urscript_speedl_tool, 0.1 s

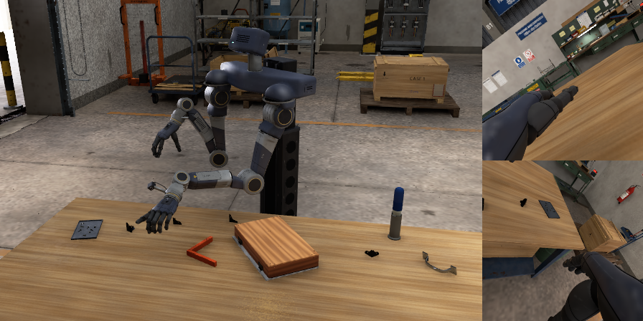R -347 777 2164, 0 100 0, -79 0 -62, 96, tips 15 -12 123, 21 106 124, 4 106 125, -13 107 122, -28 104 102. L -320 872 1564, -21 86 -46, 17 49 85, 0, tips 72 -84 89, 22 -85 113, 5 -78 109, -13 -76 105, -32 -67 91. Base. Camera 946, 0 35 93, 100 1 0

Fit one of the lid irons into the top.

speedl(in_tool([0.000, 0.000, 0.000, 0.00, 0.00, 0.00]), a=5) # right
rq_move(0) # right
set_thumb([0.000, 0.000, 0.000]) # right
set_index([0.000, 0.000, 0.000]) # right
set_middle([0.000, 0.000, 0.000]) # right
set_ring([0.000, 0.000, 0.000]) # right
set_little([0.000, 0.000, 0.000]) # right
speedl(in_tool([0.000, 0.000, 0.000, 0.00, 0.00, 0.00]), a=5) # left
rq_move(112) # left
set_thumb([-0.321, 0.293, 0.033]) # left
set_index([-0.009, -0.019, 0.003]) # left
set_middle([0.007, 0.031, -0.078]) # left
set_ring([0.010, 0.082, -0.136]) # left
set_little([0.052, 0.127, -0.132]) # left
set_base([0.000, 0.000, 0.00])
